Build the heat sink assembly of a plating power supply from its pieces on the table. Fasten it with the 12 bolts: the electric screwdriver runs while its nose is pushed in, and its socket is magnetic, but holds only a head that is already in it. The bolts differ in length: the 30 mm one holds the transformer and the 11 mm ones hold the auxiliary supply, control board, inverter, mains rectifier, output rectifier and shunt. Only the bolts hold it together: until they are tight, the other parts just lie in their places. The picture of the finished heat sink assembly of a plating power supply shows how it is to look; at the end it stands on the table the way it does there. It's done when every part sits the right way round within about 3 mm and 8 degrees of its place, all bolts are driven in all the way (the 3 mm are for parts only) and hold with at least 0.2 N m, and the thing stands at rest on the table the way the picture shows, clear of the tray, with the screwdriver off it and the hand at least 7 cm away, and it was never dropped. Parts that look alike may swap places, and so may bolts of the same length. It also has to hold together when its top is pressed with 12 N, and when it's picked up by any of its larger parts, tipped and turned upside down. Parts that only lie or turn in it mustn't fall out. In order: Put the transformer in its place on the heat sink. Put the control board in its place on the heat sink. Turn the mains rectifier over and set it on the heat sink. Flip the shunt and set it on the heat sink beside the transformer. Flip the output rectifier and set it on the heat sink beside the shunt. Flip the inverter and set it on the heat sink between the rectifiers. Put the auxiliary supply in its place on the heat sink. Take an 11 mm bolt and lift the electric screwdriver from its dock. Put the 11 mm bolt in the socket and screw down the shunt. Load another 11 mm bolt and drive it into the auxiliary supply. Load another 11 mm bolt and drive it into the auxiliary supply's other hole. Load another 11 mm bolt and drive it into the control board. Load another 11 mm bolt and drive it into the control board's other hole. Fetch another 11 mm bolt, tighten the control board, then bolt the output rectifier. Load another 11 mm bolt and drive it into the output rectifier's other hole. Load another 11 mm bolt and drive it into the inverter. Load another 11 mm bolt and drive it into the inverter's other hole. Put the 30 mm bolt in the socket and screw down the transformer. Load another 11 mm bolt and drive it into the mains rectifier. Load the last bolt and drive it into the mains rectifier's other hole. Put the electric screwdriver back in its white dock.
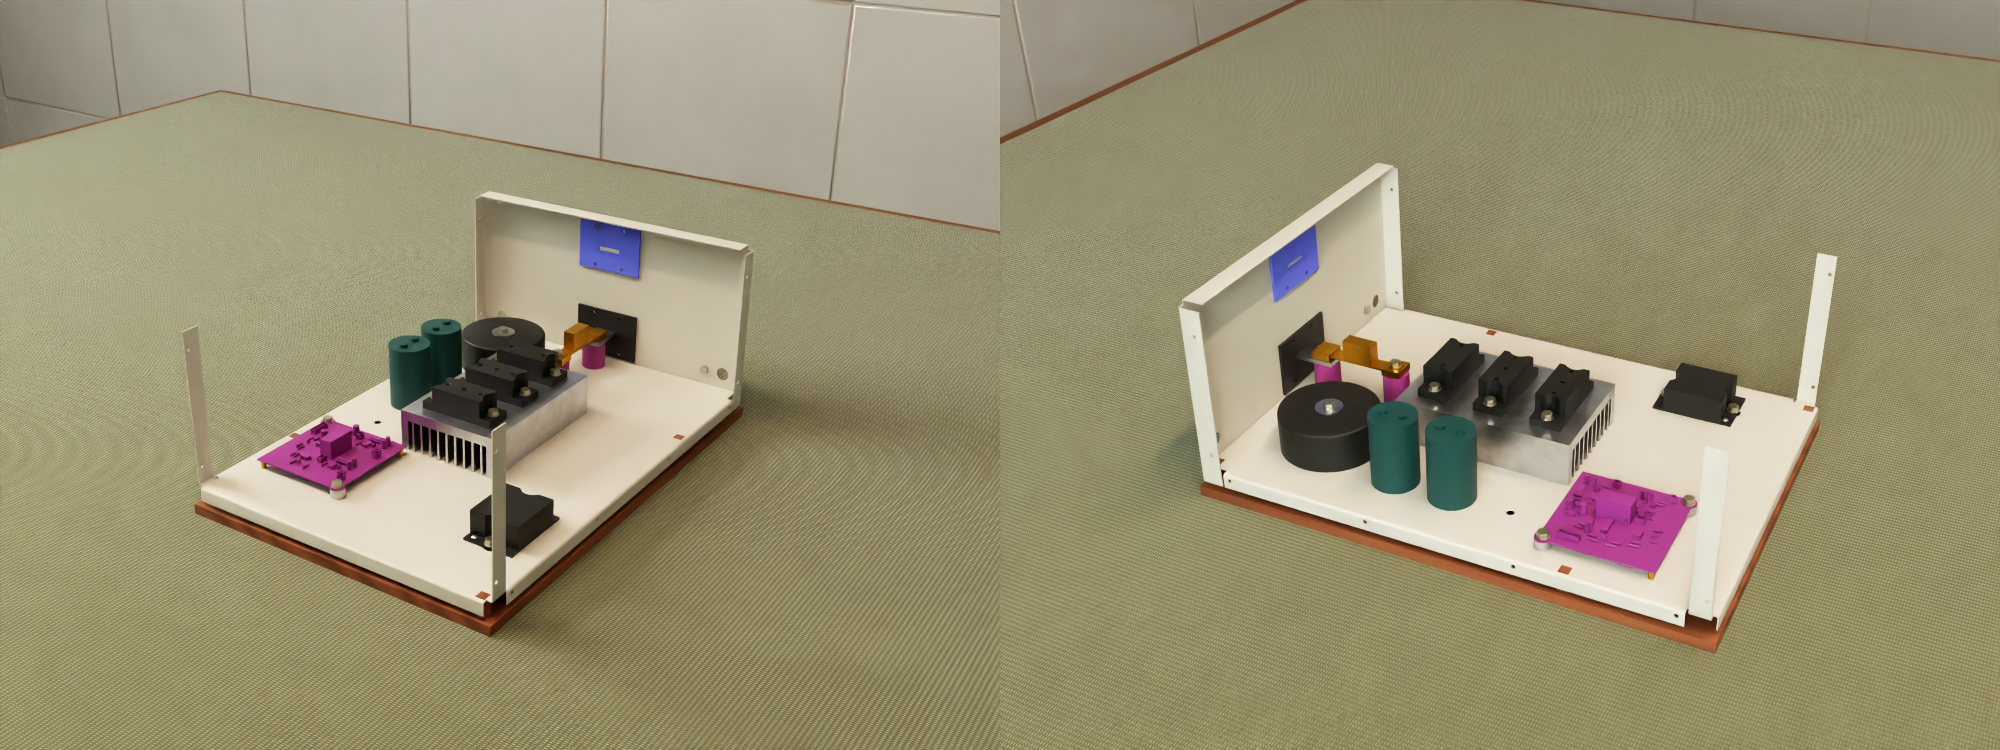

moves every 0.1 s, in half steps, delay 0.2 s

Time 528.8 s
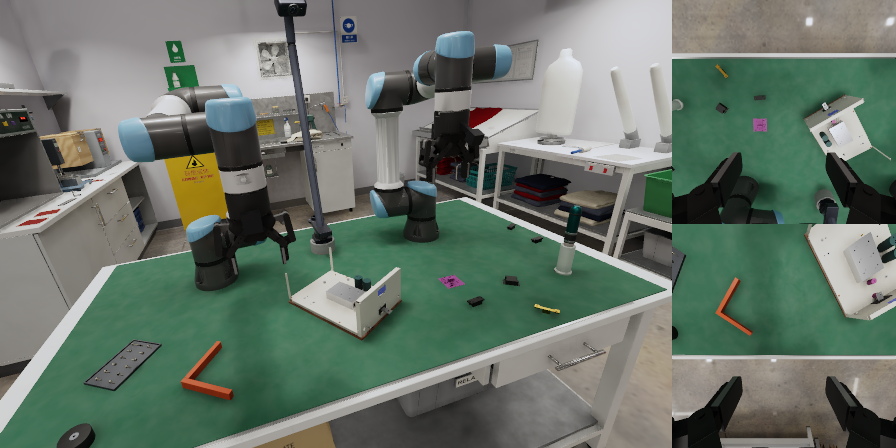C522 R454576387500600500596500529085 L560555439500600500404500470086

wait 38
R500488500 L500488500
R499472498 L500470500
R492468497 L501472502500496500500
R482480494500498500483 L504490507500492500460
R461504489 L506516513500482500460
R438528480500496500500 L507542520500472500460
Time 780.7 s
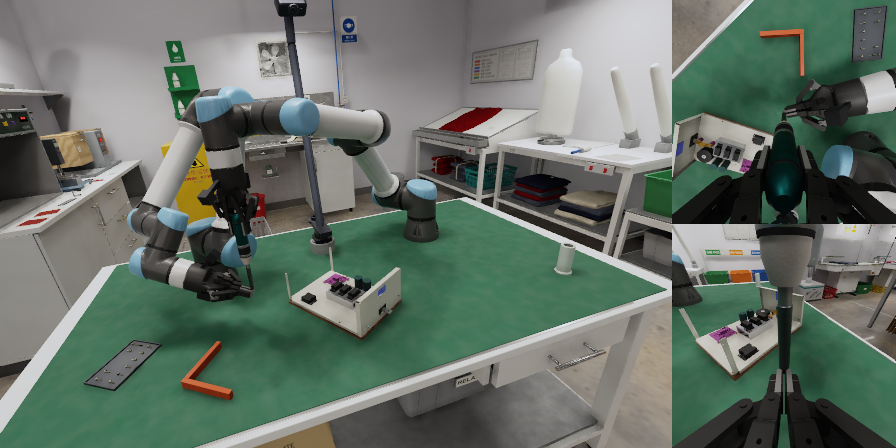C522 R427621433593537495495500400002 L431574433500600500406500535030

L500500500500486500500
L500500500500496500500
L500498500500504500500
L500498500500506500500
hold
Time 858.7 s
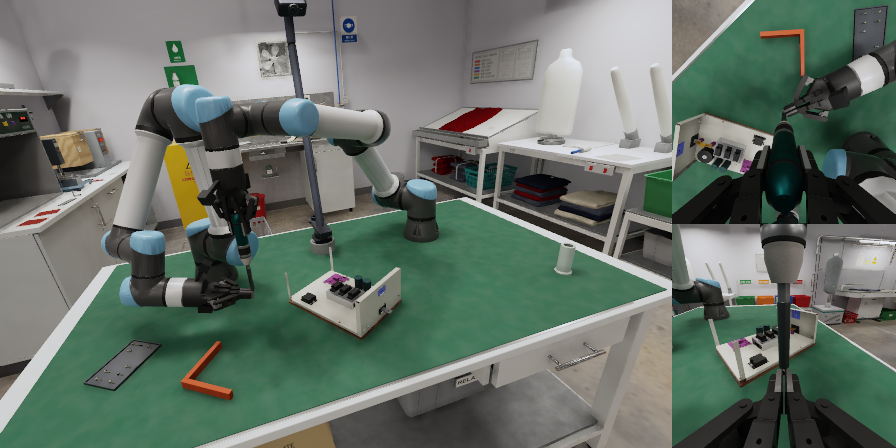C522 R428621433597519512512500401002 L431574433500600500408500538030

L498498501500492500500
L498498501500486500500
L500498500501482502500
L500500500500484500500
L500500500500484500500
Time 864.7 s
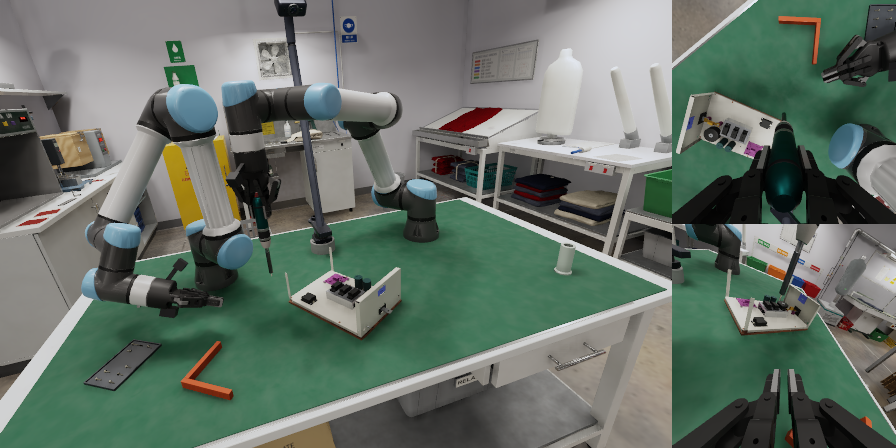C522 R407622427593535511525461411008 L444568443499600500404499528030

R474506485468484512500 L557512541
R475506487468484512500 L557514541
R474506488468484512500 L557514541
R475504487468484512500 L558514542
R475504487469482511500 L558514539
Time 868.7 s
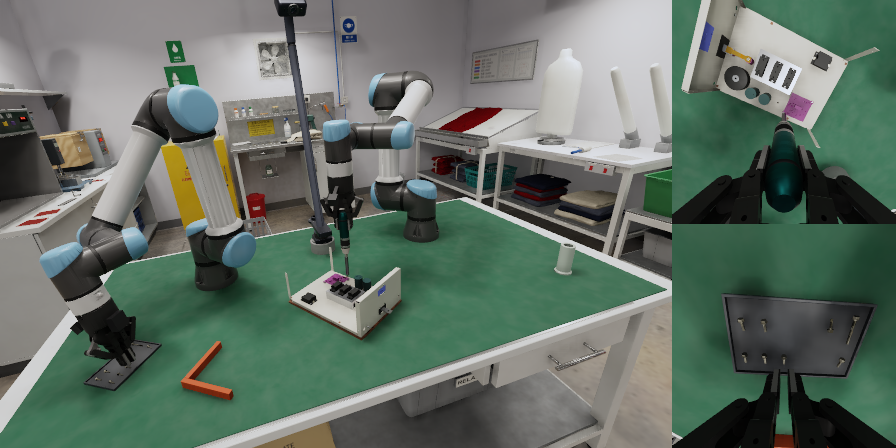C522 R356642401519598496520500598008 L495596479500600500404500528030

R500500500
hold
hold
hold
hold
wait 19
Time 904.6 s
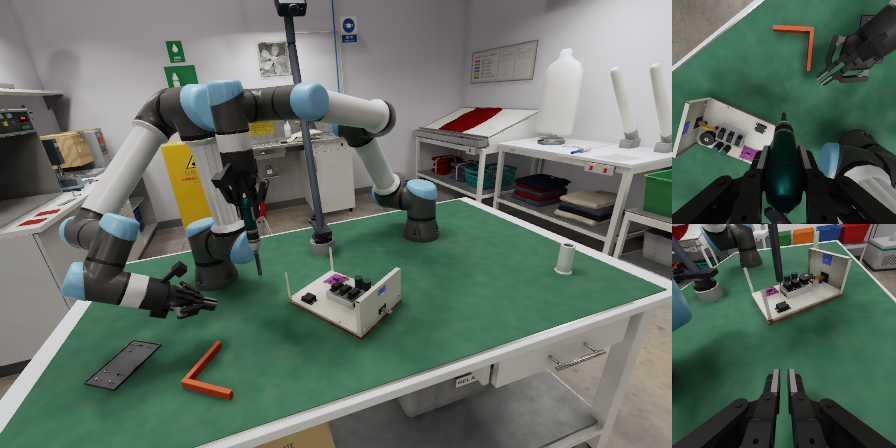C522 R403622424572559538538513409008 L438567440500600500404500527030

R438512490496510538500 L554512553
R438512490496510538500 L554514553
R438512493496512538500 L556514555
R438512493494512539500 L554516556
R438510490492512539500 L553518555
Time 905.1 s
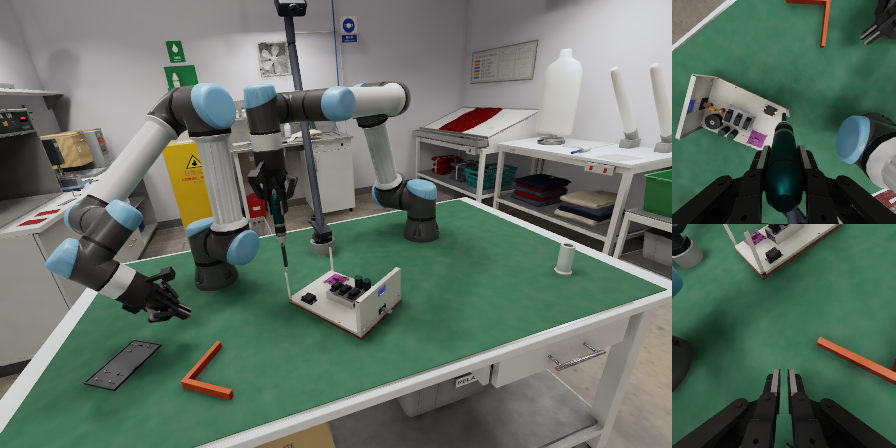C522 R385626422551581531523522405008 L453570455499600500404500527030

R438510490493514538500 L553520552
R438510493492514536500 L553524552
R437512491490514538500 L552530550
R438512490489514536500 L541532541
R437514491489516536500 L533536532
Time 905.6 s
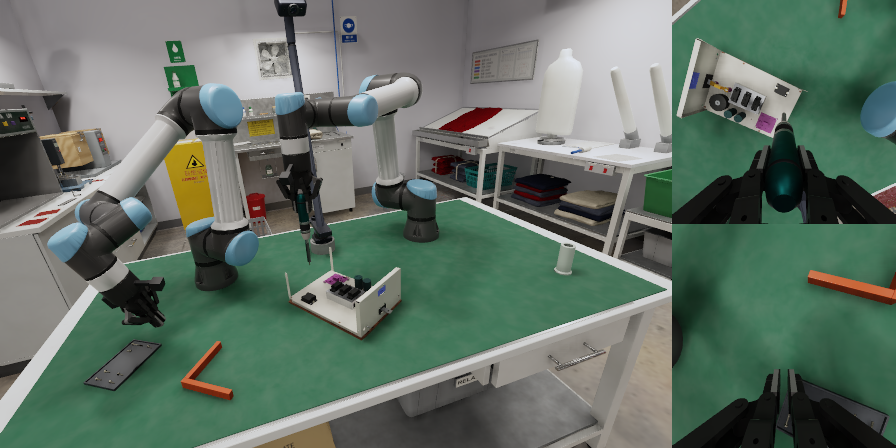C522 R368629419524595521504521402008 L468577470499600500404499527030

R437516491487516537500 L520540520
R438520490486516536500 L508544509
R442526492486514533500 L503542503
R449532494488512529500 L501536502
R468536496490508519500 L500526500
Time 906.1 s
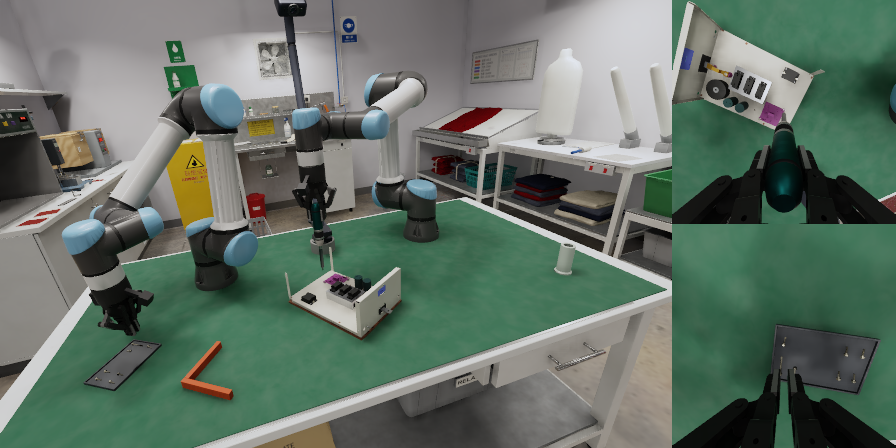C522 R351633417495599510484509402008 L475588477500600500404500527030

R487536498495502510500 L500518500
R497530500 L500514500
R500520500 L500510500
L500504500
R500504500
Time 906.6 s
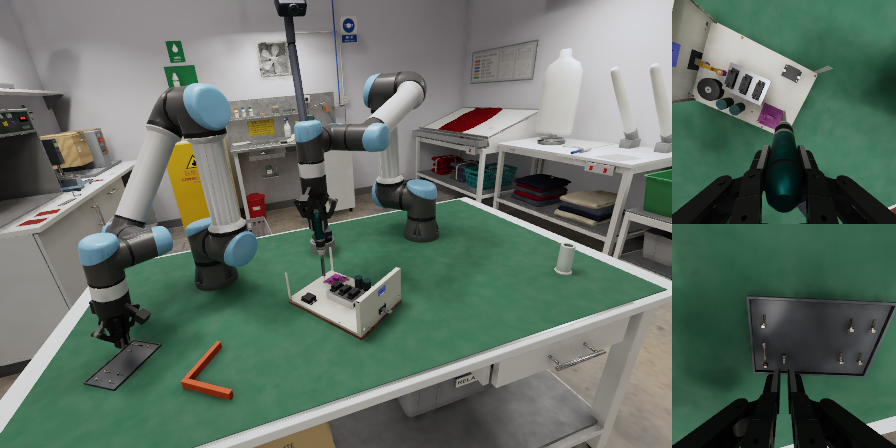C522 R343641416482598505478500403008 L476595477500600500404500527030

hold
hold
hold
hold
hold
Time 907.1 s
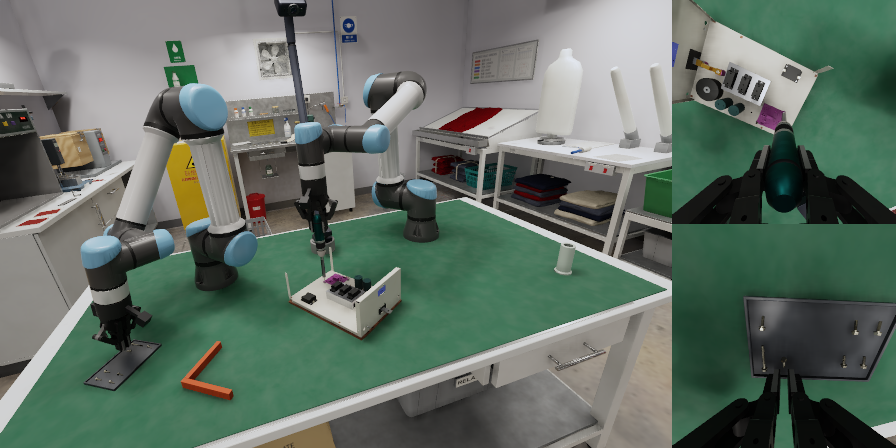C522 R343643416482598504478500402008 L476596477500600500404500527030

hold
hold
hold
hold
hold
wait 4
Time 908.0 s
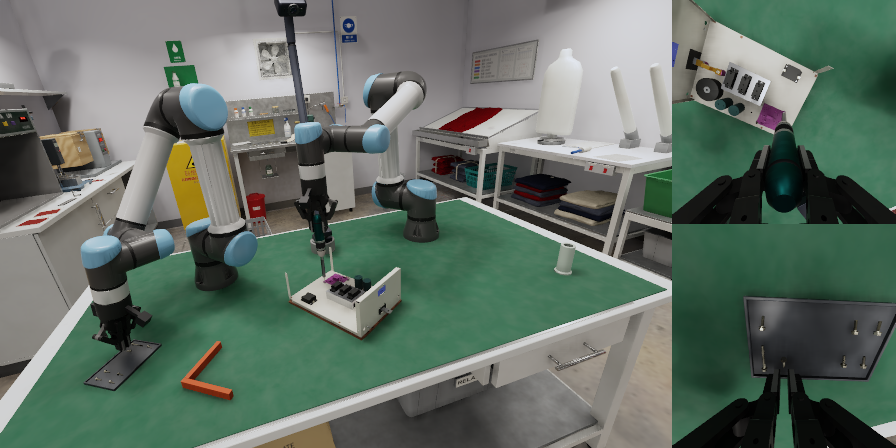C522 R343643416482598504478500402008 L476596477500600500404500527030

hold
hold
hold
hold
hold
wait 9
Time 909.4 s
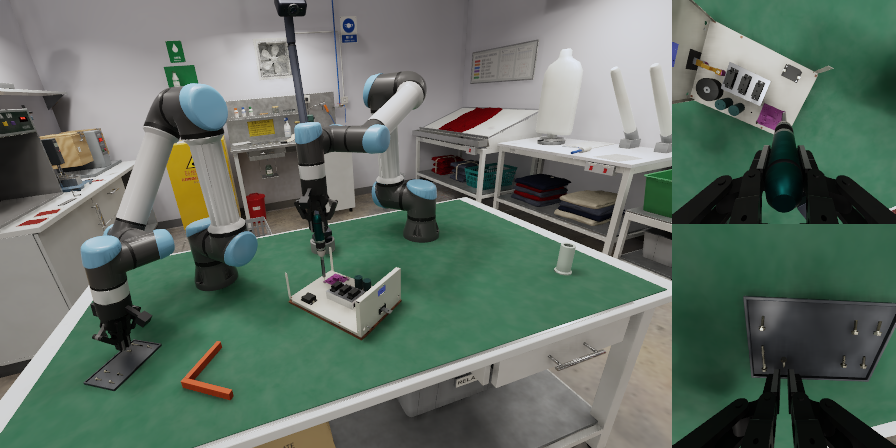C522 R343643416482598504478500402008 L476596477500600500404500527030

hold
R500504500 L500500500
R502510499500502500500 L500504500
R503512500 L500506500
R500510500 L500506500
R500506500 L500504500
R500504500 L500504500
R500502500 L500502500
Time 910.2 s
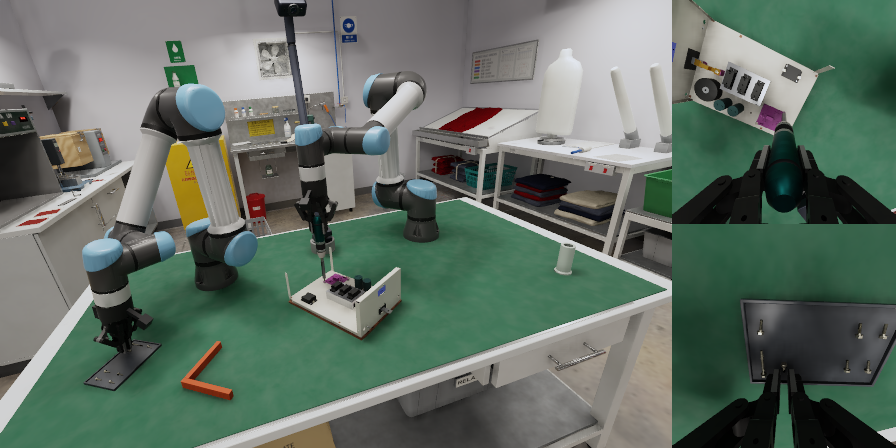C522 R343645416482598505477500403008 L475597477500600500404500527030

L498502501
R500502500500500500492 L498502501
L500504500
R500496500 L502502499
R500502500 L502500499
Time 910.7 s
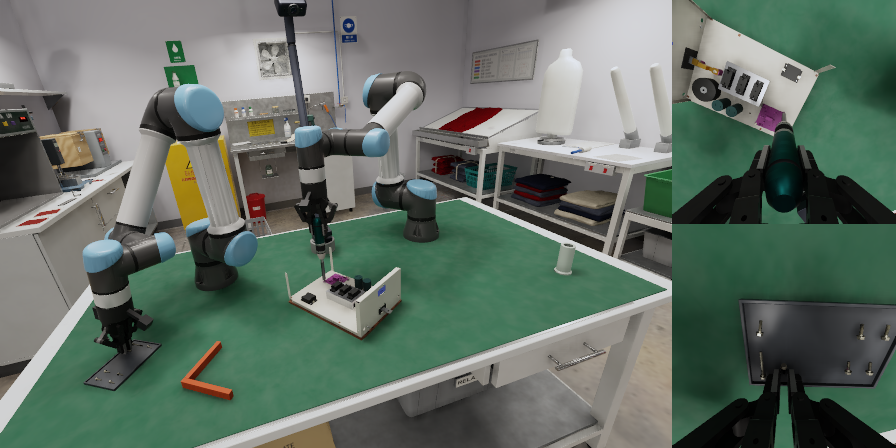C522 R344645416482598504477500403003 L475598477500600500404500527030

L502500499
L503500500
R500498500 L500500503
R500488500 L498500504
R500482500 L497500503
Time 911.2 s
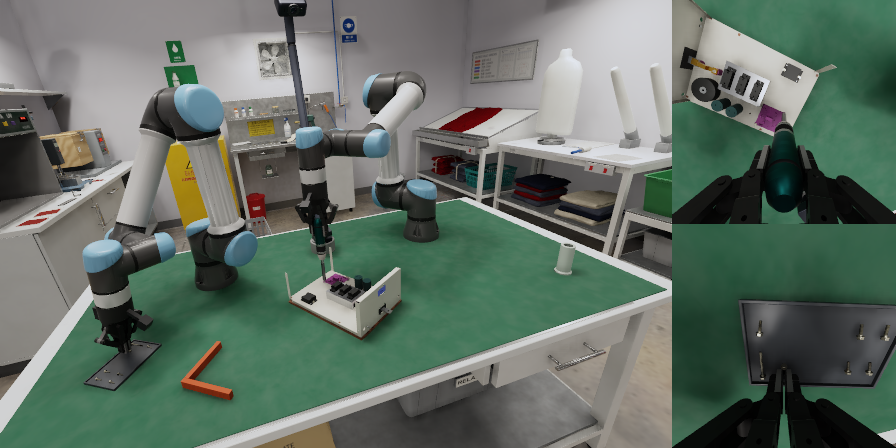C522 R344645416482598505477500403002 L476599477499600500404499527030

R500480500 L496500498
R500486500 L497500497
R500494500 L502500496
hold
L501500502
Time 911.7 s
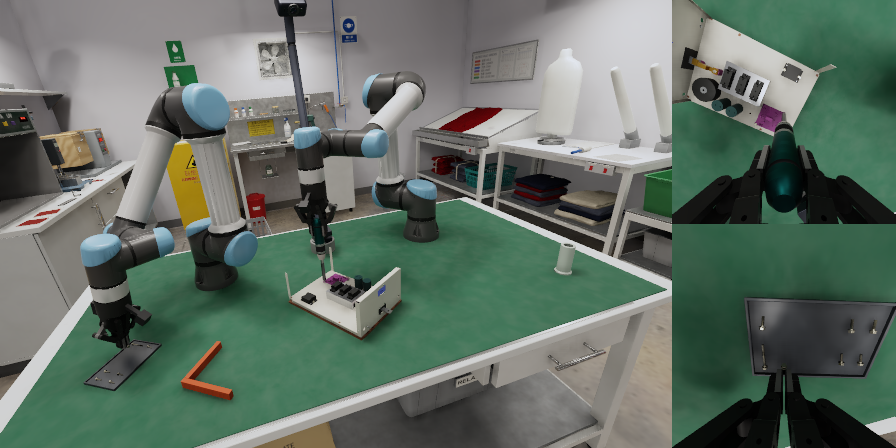C522 R344641416481598504477500403002 L475599477501600500404501527030

hold
hold
hold
hold
hold
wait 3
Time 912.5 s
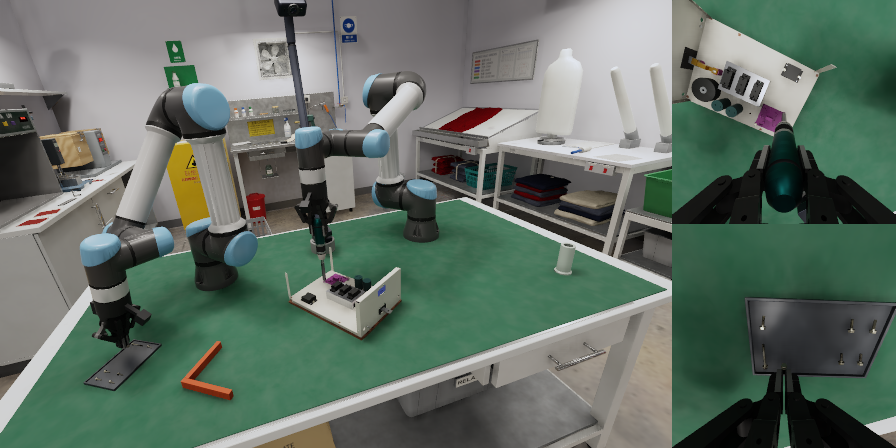C522 R344641416482598505477500403002 L475599477500600500404500527030

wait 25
R500498500
R501488502 L500502500
R504476502500500497500 L500506500
R515468502501498492500 L500508500
R528468505502496485500 L500510500
R539470508503496479500
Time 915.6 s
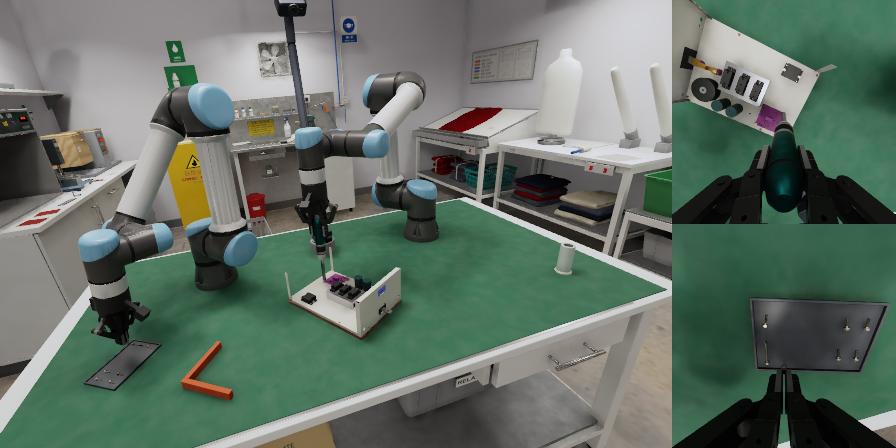C522 R344638416483598504477500403002 L475599477500600500404500527030

R549474510503496473500
R553478512503494470500
R555482511502494469500 L500508500
R553486512502494469500
R553488512502494469500
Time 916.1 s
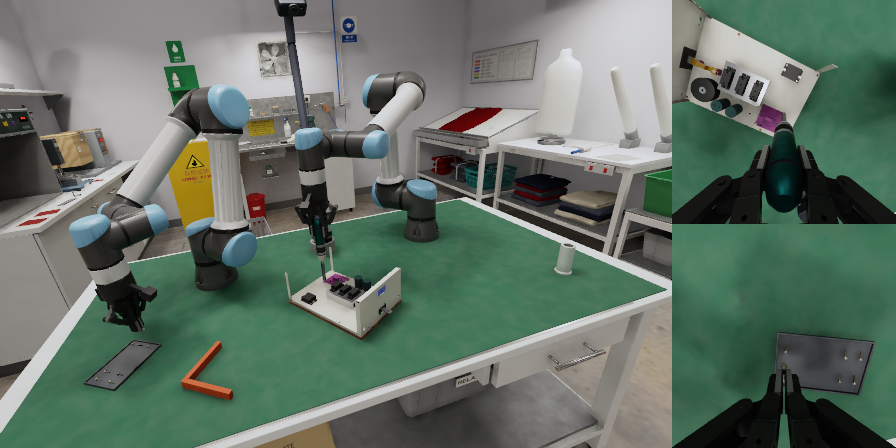C522 R357631419504600506483507402002 L475600477500600500404500527030

R555490511502494469500
R553490509501494470500
R552490511501494470500 L500508500
R553490512501494470500
R555490511499494469500
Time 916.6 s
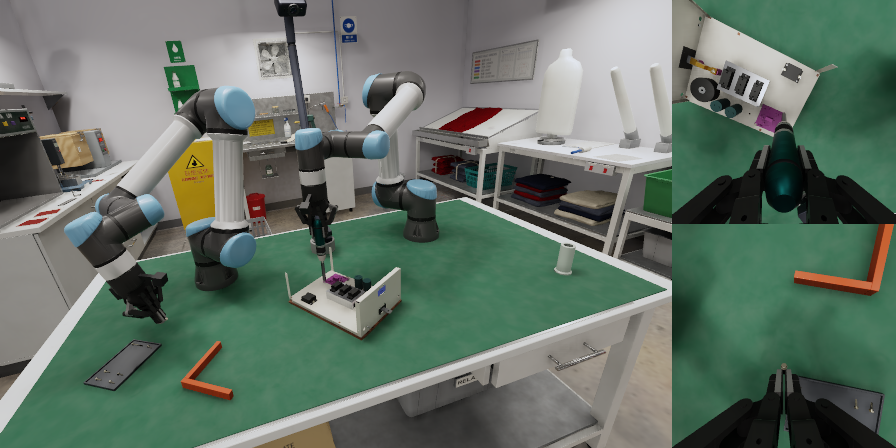C522 R371628422530595508491511401002 L475600477500600500404500527030

R555490511499494469500
R555490511499494469500
R552490511499494469500 L500508500
R552488511499494469500
R553488512498496470500
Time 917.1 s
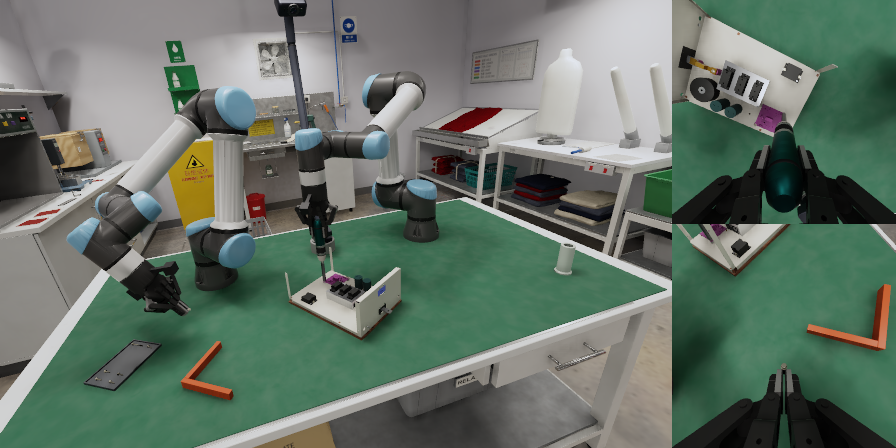C522 R386625425554584509500511401002 L475600477500600500404500527030

R553490512498496470500
R552490511498496470500
R553490509498496470500 L500508500
R555490511498496470500
R557490514497496469500
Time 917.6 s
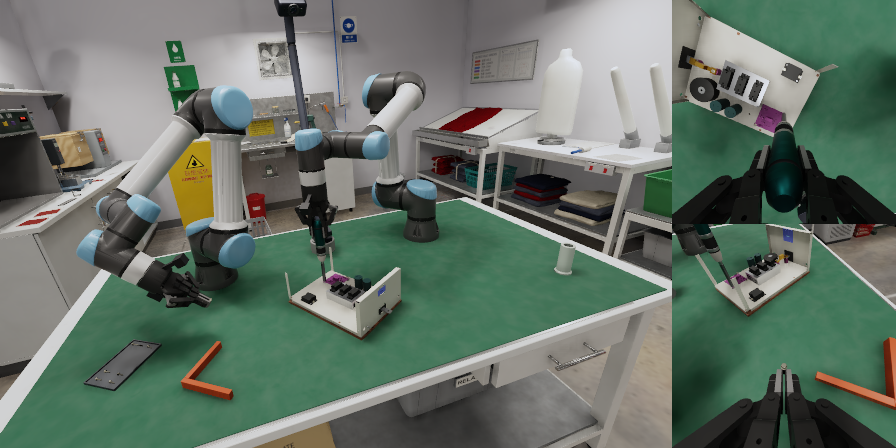C522 R401621428574567511507508401002 L475600477500600500404500527030

R559492513497496469500
R560494511496498471500
R560496511498498473500 L500508500
R553500509497500479500
R545504509498500486500
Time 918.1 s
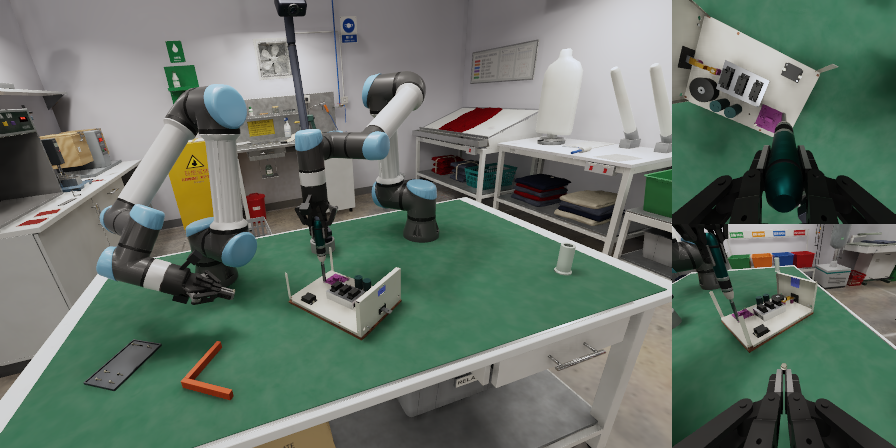C522 R417619431588545511512502401002 L475600477500600500404500527030

R531506505
R522508504
R515506502
R511504501 L500508500
R506502500
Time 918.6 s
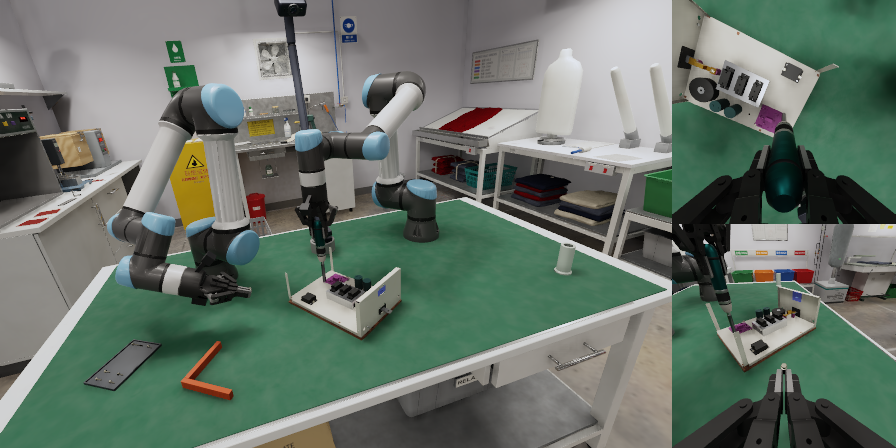C522 R426620433592537512513500401002 L475601477500600500404500527030

hold
hold
hold
hold
hold
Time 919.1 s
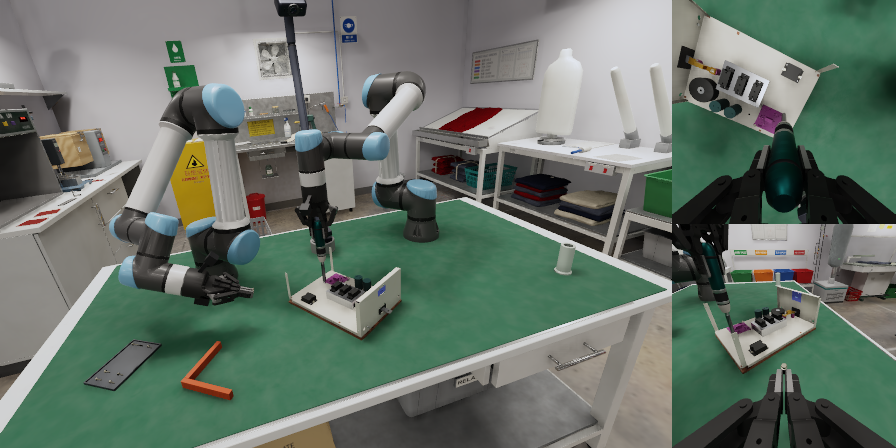C522 R427621433592538511512500401002 L475601477500600500404500527030

hold
hold
hold
hold
hold
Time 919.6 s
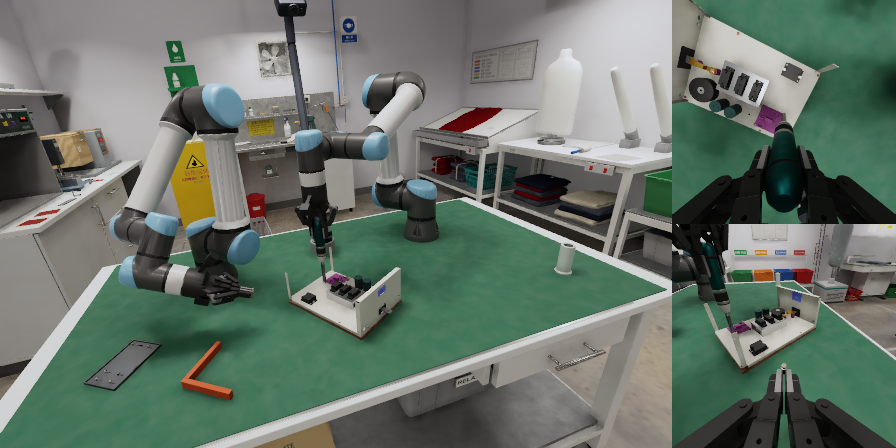C522 R427621433592538511512500401002 L475601477500600500404500527030

hold
hold
hold
hold
hold
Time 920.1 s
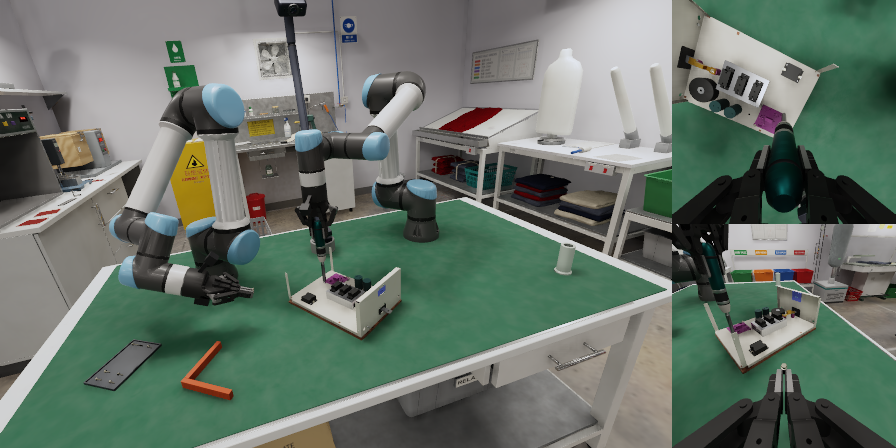C522 R427621433592538511512500401002 L475601477500600500404500527030

hold
hold
hold
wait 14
L501500502
L501482502
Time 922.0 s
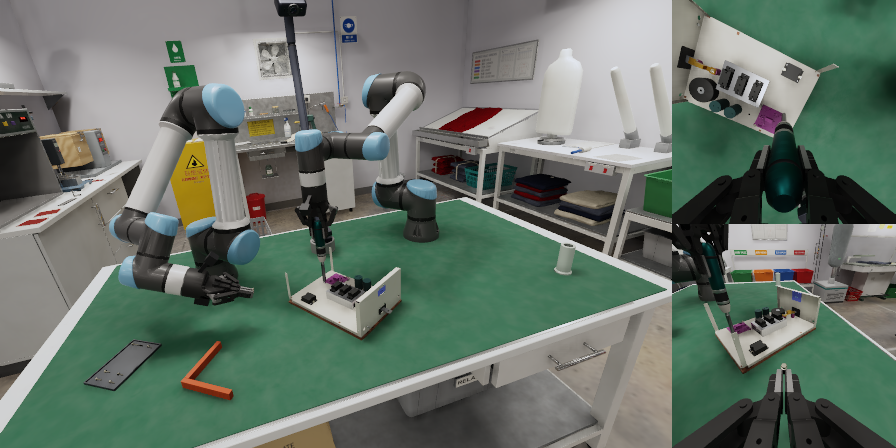C522 R427621433592538511512500401002 L475601477500600500404500527030

L501464502
L511450501
L527452503
L549472505
L568488505
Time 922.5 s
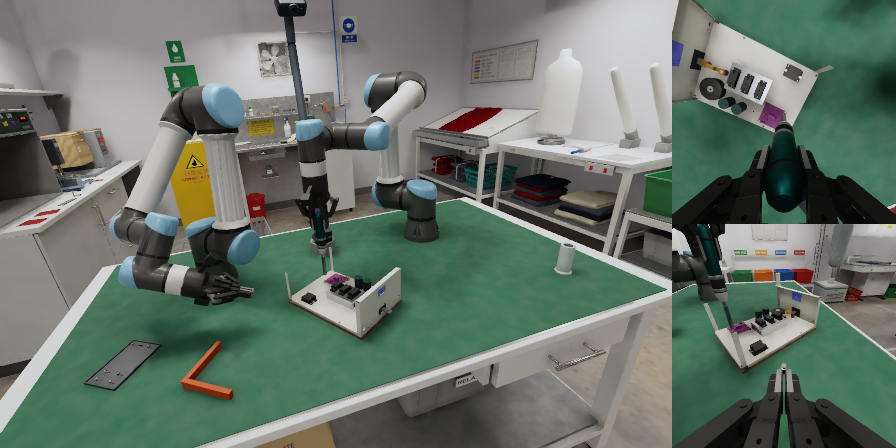C522 R427621433592537511512500401002 L477593477500600500404500527030

L573506505500500500500
L565518505
L540524503
L515524502
L504520502
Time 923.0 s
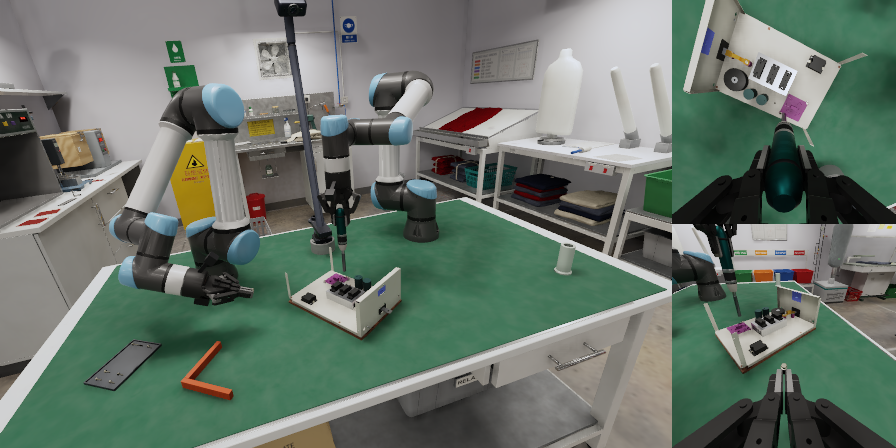C522 R427621433592537511512500401002 L494593479499600500404499527030

L500514500
hold
hold
hold
hold
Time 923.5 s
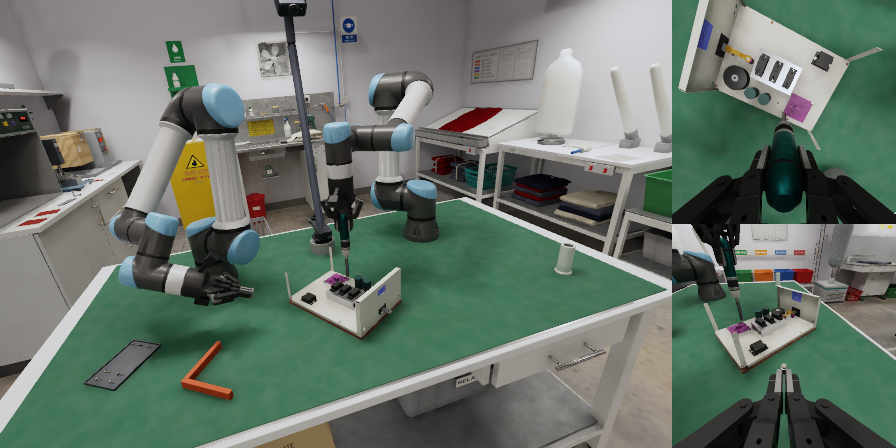C522 R427621433592538511512500401002 L495597479500600500404500527030

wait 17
L500500500
L502504499
L502504499
L500504500
L500504500
L500504500
L500504500
